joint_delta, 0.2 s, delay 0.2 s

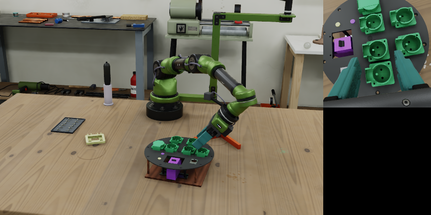R joints -35 67 -8 35 -72 132 -100, 488 188 872, -10 -64 -76, -99 16 0, 55. Camera 1726 242 1466, -92 -14 -36, -15 99 1

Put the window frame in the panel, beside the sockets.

R577302567832613243753529
